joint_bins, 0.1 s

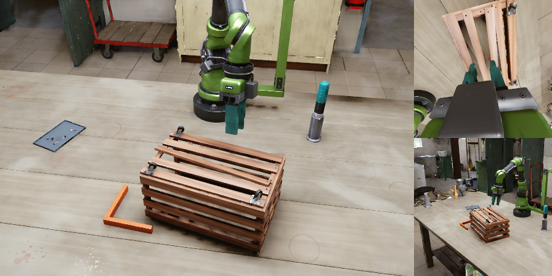R joints -24 11 -9 96 -20 69 -77, 431 107 244, 26 1 -97, 93 -28 24, 32. Camera 1207 175 805, -78 -14 -61, -17 99 -1

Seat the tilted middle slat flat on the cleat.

131 133 126 130 127 117 131 86
